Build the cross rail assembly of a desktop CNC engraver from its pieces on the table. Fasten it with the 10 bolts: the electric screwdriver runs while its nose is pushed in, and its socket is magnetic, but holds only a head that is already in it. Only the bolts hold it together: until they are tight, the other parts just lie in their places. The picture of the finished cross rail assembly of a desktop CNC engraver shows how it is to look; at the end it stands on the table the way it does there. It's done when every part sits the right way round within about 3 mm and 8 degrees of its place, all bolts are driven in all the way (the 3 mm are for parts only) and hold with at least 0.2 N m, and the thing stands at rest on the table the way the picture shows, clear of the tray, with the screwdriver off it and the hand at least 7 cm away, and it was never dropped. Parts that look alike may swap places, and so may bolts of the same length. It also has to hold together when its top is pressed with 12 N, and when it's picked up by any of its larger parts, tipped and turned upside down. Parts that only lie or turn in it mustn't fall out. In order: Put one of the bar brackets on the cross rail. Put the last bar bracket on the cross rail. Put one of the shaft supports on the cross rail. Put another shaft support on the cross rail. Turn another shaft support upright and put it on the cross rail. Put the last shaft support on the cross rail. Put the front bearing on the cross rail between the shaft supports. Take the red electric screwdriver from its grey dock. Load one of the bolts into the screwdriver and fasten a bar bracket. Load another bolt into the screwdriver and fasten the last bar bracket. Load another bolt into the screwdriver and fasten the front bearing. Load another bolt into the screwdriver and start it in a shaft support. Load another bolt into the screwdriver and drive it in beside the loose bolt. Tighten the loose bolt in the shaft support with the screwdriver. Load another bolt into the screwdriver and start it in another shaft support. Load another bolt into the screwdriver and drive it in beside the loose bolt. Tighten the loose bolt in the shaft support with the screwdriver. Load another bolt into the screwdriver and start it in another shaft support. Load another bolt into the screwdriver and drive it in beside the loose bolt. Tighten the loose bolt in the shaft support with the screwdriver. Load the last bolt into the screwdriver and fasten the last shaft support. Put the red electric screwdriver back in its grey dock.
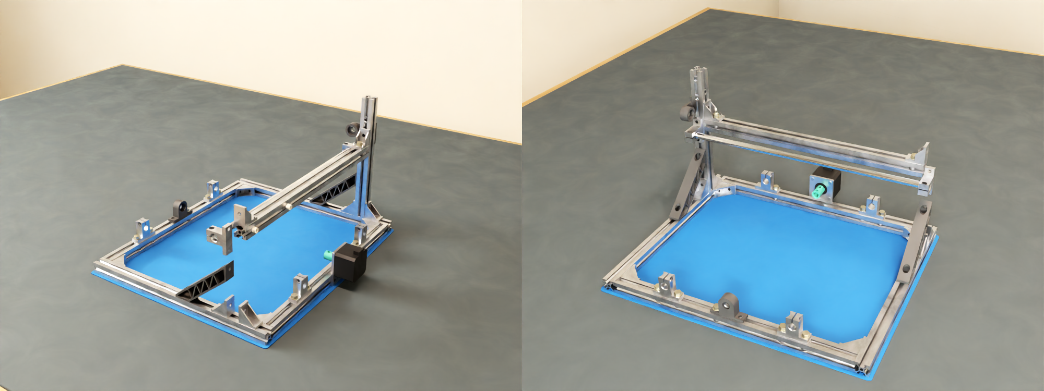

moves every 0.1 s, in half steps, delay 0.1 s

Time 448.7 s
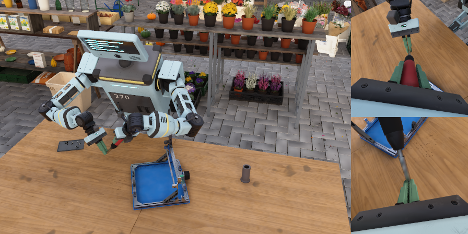C532 R404782614551578463441500419003e314752678 L424752600448576538582532548031e518736612

L501500504479528512500
L499498504481530513500
L498498502481532513500
L496498499481530515500
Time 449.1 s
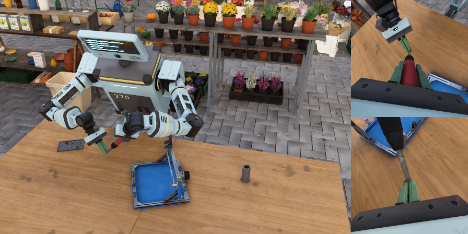C532 R404782614551578463442500419003e314752678 L424752601448577537585545527031e517737612

L496500497481530515500
L498502498481530515500
L500502498481530515500e500498500
L502502500498502502500
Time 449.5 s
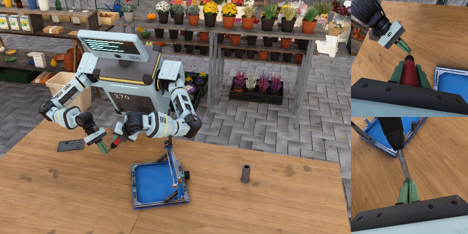C532 R404782614551578463441500419003e314752678 L424752600449577539582557496031e516738612

L502502502527456479500
L499502504550424461500
L499500504558414456500
L497500504558414456500
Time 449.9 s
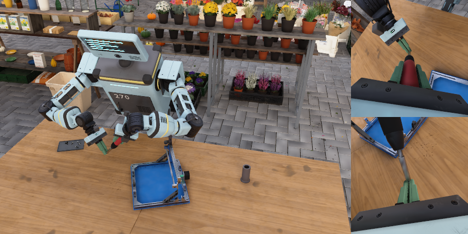C532 R404782614551578464442500419003e314752678 L424752601448576538584537541031e518736612

L498500502557414458500
L498500500545434466500
L500500500522468484500
L500500502
